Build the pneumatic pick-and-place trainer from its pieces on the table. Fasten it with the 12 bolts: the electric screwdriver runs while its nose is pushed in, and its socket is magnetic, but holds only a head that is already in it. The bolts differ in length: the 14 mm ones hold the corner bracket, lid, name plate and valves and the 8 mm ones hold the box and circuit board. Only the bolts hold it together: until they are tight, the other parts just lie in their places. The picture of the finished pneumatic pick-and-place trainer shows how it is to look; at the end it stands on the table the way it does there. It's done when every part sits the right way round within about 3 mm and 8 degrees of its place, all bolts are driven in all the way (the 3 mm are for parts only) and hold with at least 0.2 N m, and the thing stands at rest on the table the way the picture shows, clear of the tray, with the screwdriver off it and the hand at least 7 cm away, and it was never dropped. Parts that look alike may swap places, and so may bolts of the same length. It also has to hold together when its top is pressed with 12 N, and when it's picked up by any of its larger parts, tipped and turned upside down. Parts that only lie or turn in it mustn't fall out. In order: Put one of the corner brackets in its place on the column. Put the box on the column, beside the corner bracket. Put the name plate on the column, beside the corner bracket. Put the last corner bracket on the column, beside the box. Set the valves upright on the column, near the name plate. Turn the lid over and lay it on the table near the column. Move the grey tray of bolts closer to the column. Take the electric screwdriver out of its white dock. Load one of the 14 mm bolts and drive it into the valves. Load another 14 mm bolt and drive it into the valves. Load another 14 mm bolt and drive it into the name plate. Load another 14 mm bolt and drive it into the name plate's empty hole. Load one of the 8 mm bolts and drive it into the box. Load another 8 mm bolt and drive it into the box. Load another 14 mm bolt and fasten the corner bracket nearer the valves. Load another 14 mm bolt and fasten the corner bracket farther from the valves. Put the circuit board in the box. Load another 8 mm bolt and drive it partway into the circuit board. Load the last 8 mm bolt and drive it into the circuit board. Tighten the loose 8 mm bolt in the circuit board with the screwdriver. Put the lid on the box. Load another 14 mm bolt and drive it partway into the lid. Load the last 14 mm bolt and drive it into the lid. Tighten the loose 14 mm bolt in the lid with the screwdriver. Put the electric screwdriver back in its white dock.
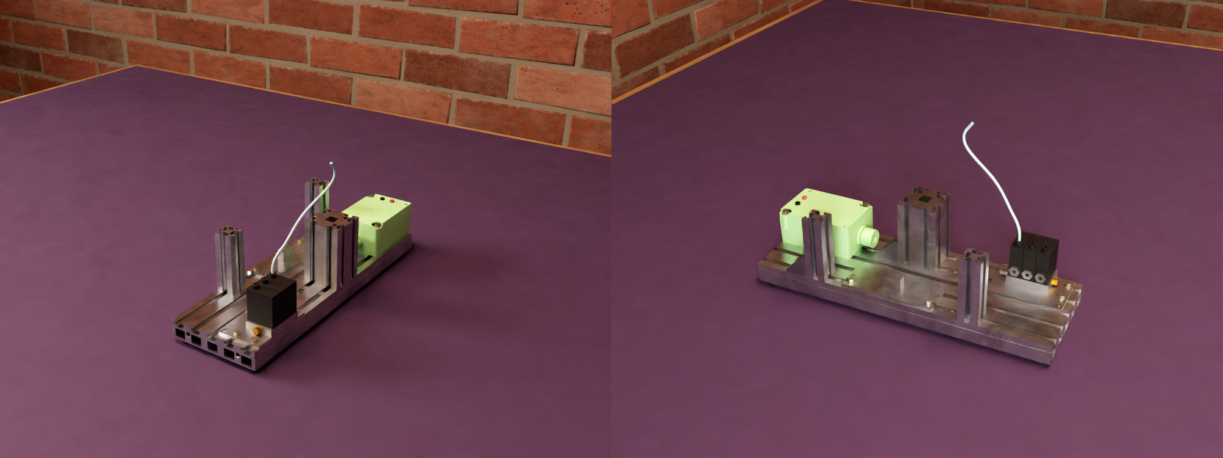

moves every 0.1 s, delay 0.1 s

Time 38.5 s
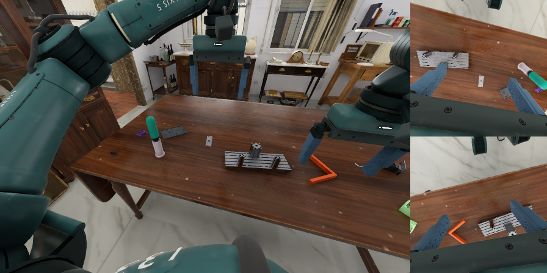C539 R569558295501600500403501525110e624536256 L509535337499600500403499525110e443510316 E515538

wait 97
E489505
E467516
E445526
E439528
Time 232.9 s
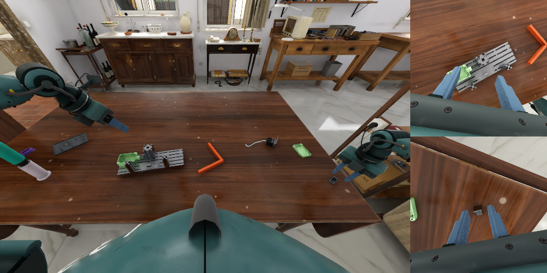C546 R641630318500600500554500416033e633545250 L423579340527591532582495443060e371531258 E500545

L497494501503514501500
L498497500502507501500
hold
hold
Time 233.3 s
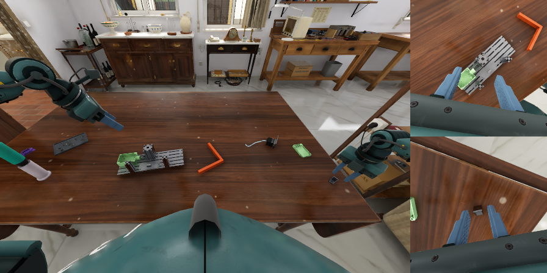C546 R641630318500600500554500416033e633545250 L422577340531590530571499430060e370532257 E500545

L500500500500500500500
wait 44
R500500500500500500503
R500502501
R500505502500500500493
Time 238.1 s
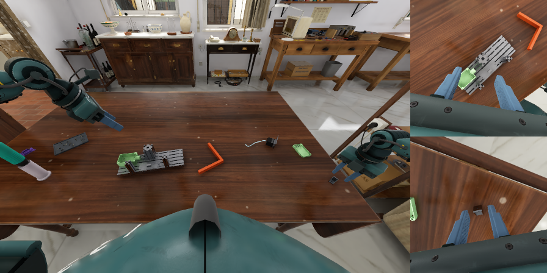C546 R641630319500600500554500416036e633545250 L422577340531590530571499430060e370532257 E500545

R500509502
R500512501
R500513500
R500513501501500500500
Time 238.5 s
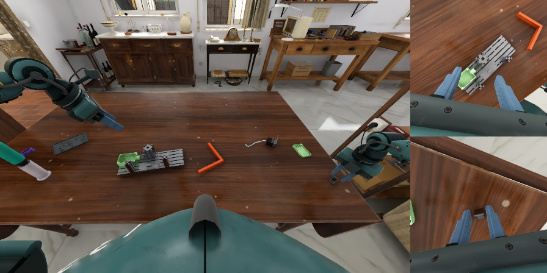C546 R641634319500600500554500416027e632547252 L422577340531590530571499430060e370532257 E500545

R500510501
R500508500
R500505500
R500503500
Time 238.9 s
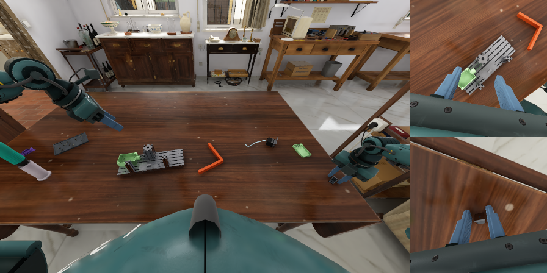C546 R641638319500600501554501416027e632548253 L422577340531590530571499430060e370532257 E500545

hold
hold
R500500500500500500473
hold
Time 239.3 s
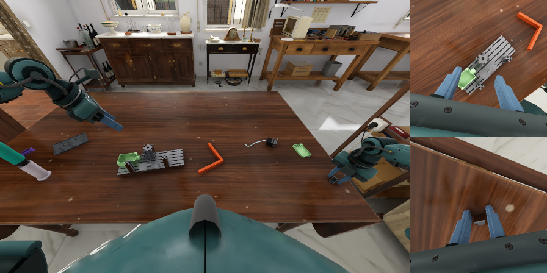C546 R641638319500600501554501416025e632548253 L422577340531590530571499430060e370532257 E500545

hold
hold
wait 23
R500498500 L502500500500501500503
R500496500 L508500500
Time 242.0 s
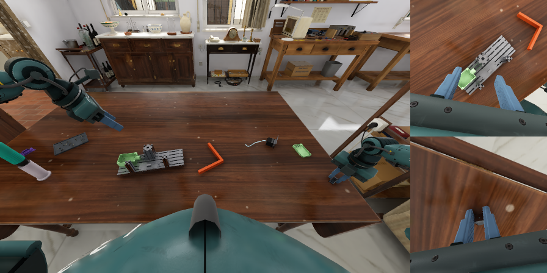C546 R641638319500600501554501416017e632548253 L422577340531590530571499430061e370532257 E500545

R500492500 L516500499501502499491
R499486500 L527500498502503498500
R497480500 L538500497504504497486
R493478501499501502500 L546500496504505497500e507495514
